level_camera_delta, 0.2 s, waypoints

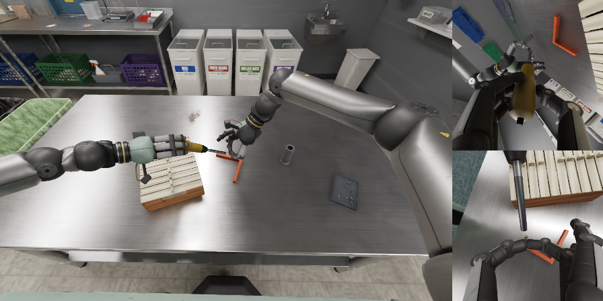R 15 516 439, -50 85 -16, -30 0 96, 0, tips 0 -9 129, 23 78 145, 0 5 131, -23 84 143. L -145 417 386, 84 32 44, -53 70 48, 31, tips 0 20 144, 23 -14 144, 0 -28 146, -23 -17 145. Base. Camera 686, 0 75 66, 100 0 0

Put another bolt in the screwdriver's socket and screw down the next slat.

R500499500500500500500t500504497i500501500m500491495r500504497 L500500500500500500485t500473487i500503499m500527491r500510496 B500500500
